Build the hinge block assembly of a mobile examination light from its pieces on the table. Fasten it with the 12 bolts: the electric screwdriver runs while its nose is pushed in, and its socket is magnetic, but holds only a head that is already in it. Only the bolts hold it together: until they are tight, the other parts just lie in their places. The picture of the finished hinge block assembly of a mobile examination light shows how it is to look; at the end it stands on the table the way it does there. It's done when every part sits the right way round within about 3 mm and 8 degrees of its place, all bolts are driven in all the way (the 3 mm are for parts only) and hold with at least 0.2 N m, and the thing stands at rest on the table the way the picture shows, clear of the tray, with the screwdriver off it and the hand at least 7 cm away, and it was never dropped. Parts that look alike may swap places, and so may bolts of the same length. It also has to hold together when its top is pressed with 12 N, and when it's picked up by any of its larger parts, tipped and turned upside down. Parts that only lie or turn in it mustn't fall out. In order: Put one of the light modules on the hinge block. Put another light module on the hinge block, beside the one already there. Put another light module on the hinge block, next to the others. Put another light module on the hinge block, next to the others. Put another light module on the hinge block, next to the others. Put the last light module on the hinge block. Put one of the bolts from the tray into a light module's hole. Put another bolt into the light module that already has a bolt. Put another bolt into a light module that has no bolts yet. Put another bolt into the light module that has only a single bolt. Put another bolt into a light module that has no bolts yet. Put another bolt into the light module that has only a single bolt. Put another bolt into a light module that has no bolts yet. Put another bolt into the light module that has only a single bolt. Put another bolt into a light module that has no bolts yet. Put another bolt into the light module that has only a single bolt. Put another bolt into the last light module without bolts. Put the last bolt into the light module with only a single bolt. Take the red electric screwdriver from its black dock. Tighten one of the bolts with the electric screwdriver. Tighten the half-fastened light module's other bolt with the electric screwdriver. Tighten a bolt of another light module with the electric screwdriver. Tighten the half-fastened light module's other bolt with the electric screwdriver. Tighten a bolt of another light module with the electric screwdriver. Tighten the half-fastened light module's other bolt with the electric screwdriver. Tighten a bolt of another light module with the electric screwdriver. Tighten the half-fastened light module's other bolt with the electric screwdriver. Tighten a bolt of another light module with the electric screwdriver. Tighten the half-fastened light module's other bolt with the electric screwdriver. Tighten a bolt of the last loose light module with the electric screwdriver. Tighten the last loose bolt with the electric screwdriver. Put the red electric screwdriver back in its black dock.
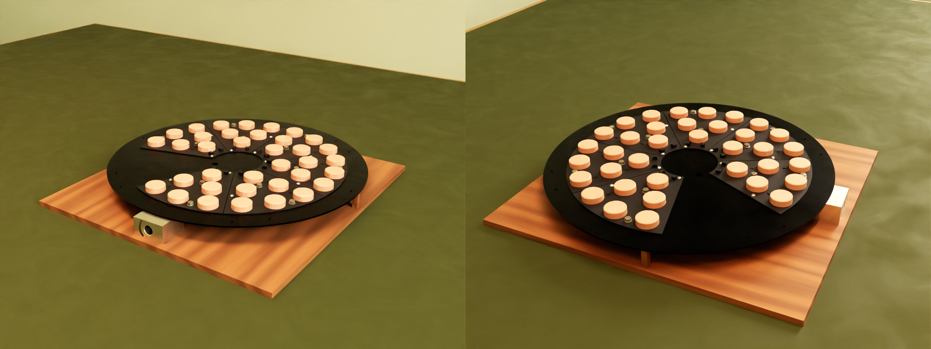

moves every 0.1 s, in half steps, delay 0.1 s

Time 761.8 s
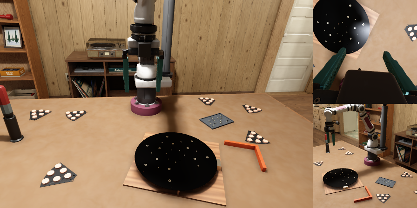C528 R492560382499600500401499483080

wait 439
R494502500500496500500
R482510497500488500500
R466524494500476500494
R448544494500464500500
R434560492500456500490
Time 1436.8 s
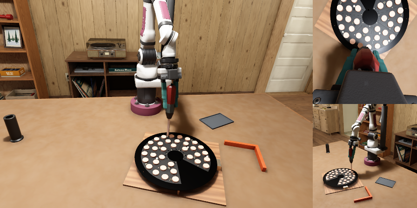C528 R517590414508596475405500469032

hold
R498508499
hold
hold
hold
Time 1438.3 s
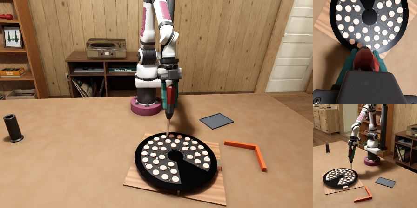C528 R517590414507596475405499469032

hold
hold
hold
hold
hold
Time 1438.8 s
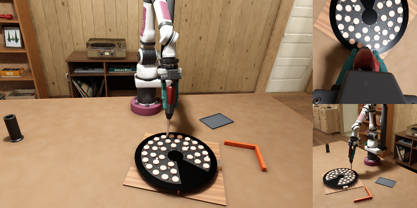C528 R517590414507596474405499469032

R500508500
hold
hold
R500504500500498500500
R500498500500494500500
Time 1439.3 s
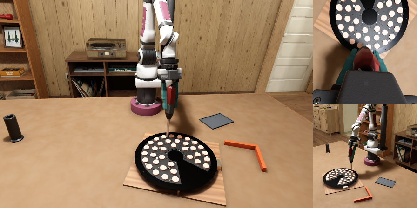C528 R517590414507596475405499469032

R502496501500494500500
hold
hold
hold
hold
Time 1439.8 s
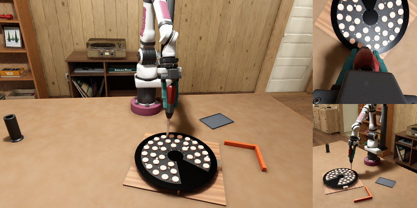C528 R517589414508596474406499466032

hold
hold
hold
hold
R500500500
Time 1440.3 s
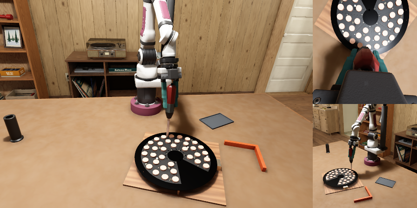C528 R517589414508596474406499466032

hold
R500504500
R500506500
hold
R500504500
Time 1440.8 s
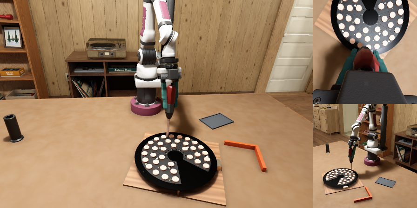C528 R517590414508596475406499466032

hold
R500504500
hold
R500506500
hold
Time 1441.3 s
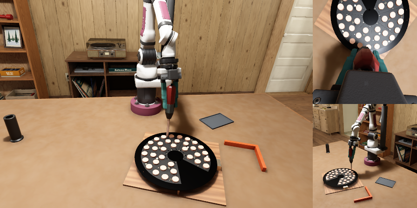C528 R517590414508596475406499466032

hold
hold
hold
hold
hold
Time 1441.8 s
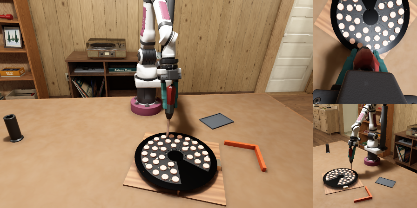C528 R517590414508596475406499466032

R500504500
hold
hold
R500504500
hold
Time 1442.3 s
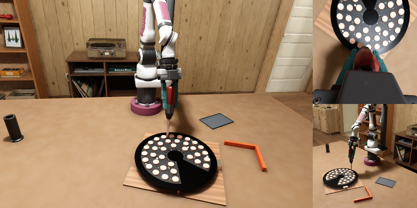C528 R517590414508596475406499466032

R500506500
hold
hold
hold
hold
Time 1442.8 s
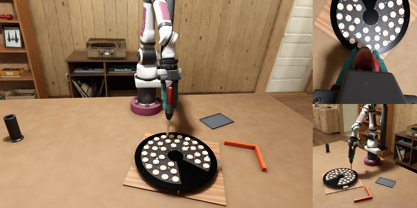C528 R517590414508596475406499466032

hold
hold
hold
hold
hold
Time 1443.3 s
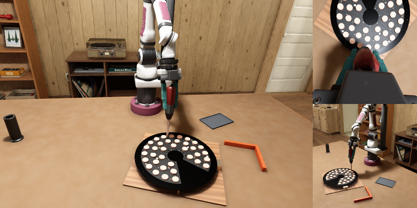C528 R517590414508596475406499466032

hold
hold
hold
hold
hold
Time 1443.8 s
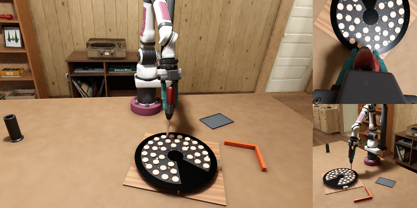C528 R517590414508596475406499466032

hold
R500502500
R500498500500496500500
R500494500500492500500
hold
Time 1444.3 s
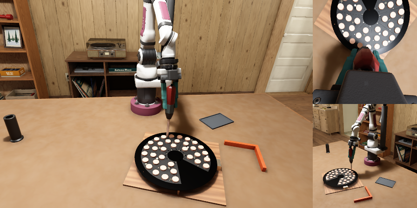C528 R517590414508596475406499465032

hold
hold
hold
hold
hold
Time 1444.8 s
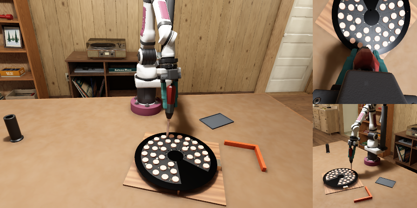C528 R517590414509596475407499463032

hold
hold
R500498500
R500494500
R500492500
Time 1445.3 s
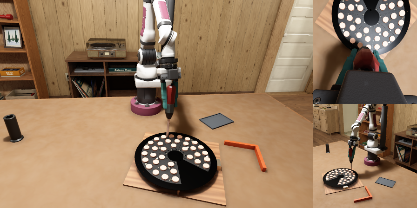C528 R517590414509596475407499463032

R500490500
hold
hold
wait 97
R500492500
R500482500
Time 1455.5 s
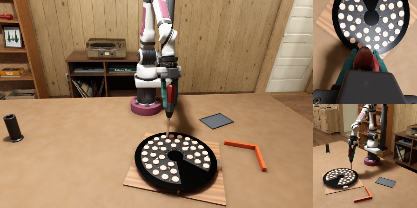C528 R517588414509596475407499463032

R503480488500502500500
R508484471500504500500
R512490460500506500500
R513496453500508500500
R510498459500508500500
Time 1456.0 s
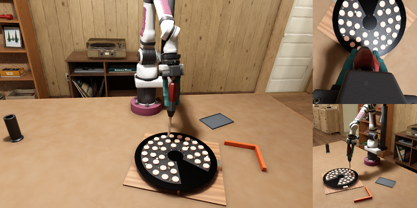C528 R518585409508597475406499466032

R510500470
R508500482498502499500
hold
hold
hold
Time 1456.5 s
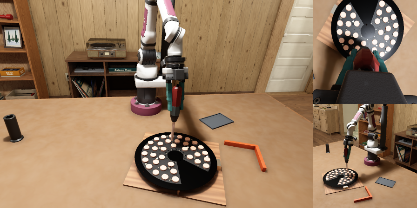C528 R520585402507597475405499469032

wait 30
R502500501
R506504502
R507506503
R506508502
R504508502
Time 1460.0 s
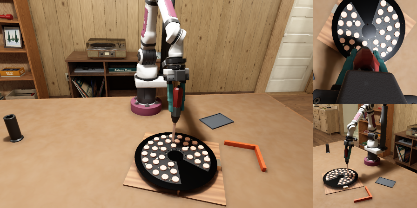C528 R521587402507597475405499469032

R502506501
R500502500
hold
R499500497
hold
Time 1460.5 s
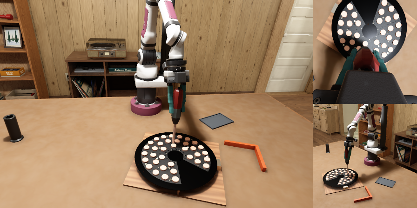C528 R522588402507597475405499469032

R499500497
R500500500
R501500503
R500498504
R500498504
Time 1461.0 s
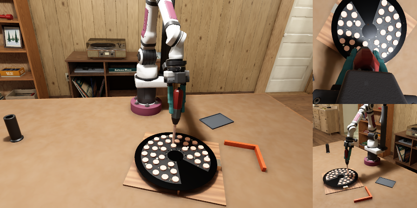C528 R522588402507597475405499469032

R500500504
hold
R500502500
R498504499
R500504500
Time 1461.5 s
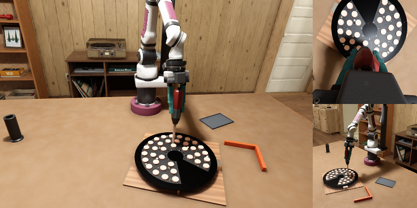C528 R522589403507597475405499469032

R500506500
R501508498
hold
R500506500
hold
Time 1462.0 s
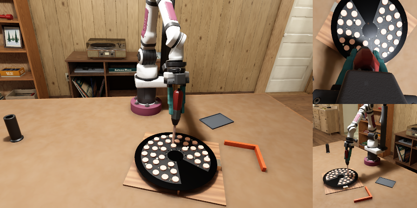C528 R522589402507597475405499469032

hold
hold
hold
hold
R500506500
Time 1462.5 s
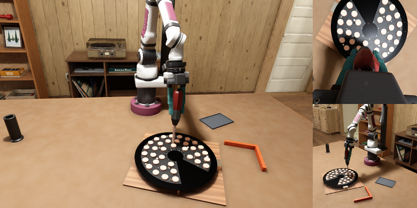C528 R522590403507597475405499469032

hold
hold
hold
R500506500
hold
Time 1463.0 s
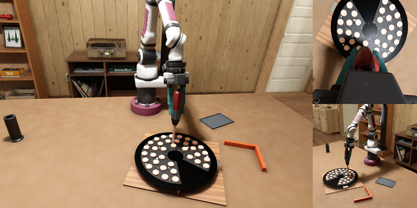C528 R522590403507597475405499469032

hold
hold
hold
hold
R500506500
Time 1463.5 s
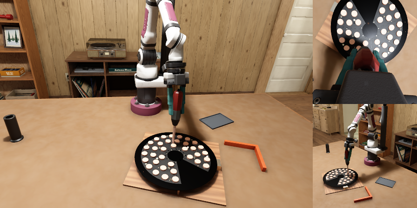C528 R522590403507597475405499469032

hold
hold
hold
hold
R500506500
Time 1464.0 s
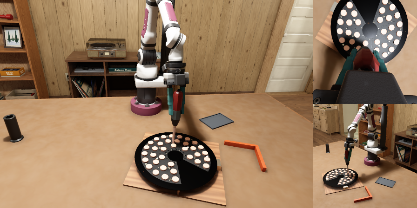C528 R522590403507597475405499469032

hold
hold
hold
hold
hold
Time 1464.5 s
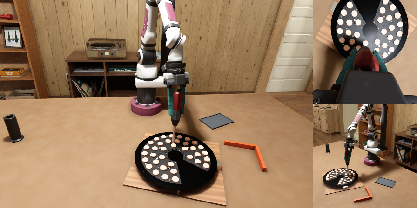C528 R522590403507597475405499469032

hold
hold
hold
hold
hold
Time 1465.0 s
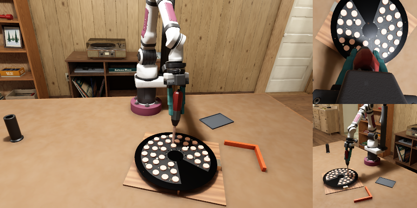C528 R522590403507597475405499469032

hold
R500502500
R500498500500496500500
R500496500500494500500
R500498500500496500500
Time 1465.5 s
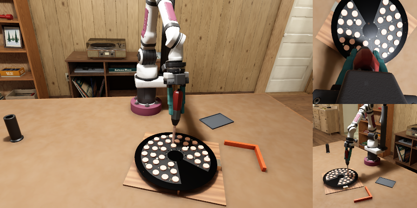C528 R522590403508597475405499467032

hold
hold
hold
hold
hold
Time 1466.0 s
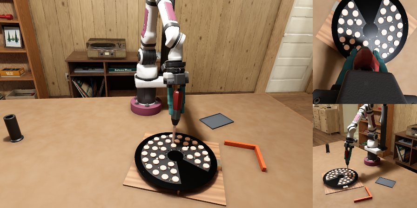C528 R522590403508597475406499466032

hold
hold
R500498500
R500494500
R500492500
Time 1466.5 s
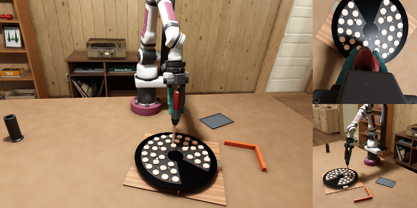C528 R522590403508597475406499466032

R500492500
R500494500
hold
hold
hold
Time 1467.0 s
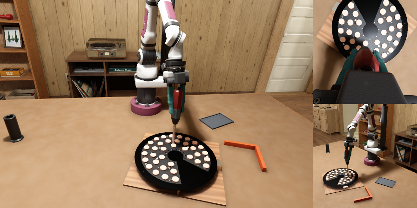C528 R522589402508597475406499466032

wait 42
R500496500
R500488500
R508482501
R527482507
R549488512500502500500
